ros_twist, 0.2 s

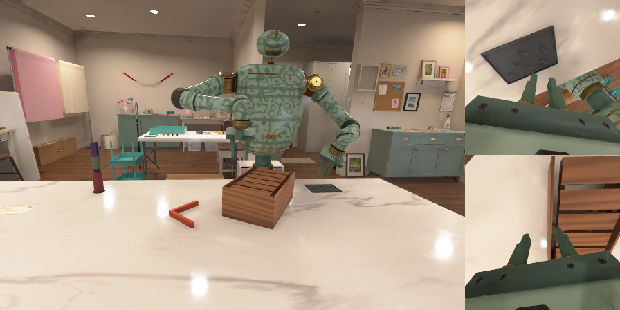R 399 -201 187, 0 0 -100, 34 94 0, 48. L 309 223 81, -36 -23 -90, -43 -82 38, 22. Base. Camera 1358 -336 417, -97 11 -23, 10 99 2

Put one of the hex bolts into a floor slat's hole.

right_twist: {linear: {x: 0.000, y: 0.000, z: 0.000}, angular: {x: 0.00, y: 0.00, z: 0.00}}
right_gripper: {position: 0.048}
left_twist: {linear: {x: -0.007, y: -0.018, z: -0.035}, angular: {x: 0.18, y: 0.69, z: 1.00}}
left_gripper: {position: 0.022}
cmd_vel: {linear: {x: 0.000, y: 0.000}, angular: {z: 0.00}}
